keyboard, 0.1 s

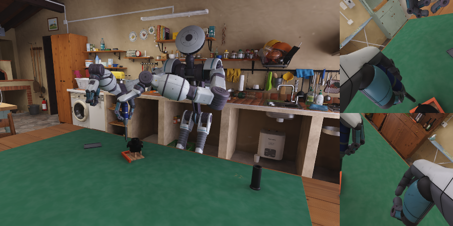R -474 226 1221, -1 100 0, -6 0 -100, 0, tips 24 46 134, 27 71 136, 8 54 93. L -255 267 1120, -3 100 -1, 86 3 52, 26, tips 21 -34 153, 34 -79 154, 9 -82 154. Base. Camera 531, 1 21 98, 100 -2 0

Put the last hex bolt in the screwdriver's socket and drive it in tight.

L> f1 w1 x15
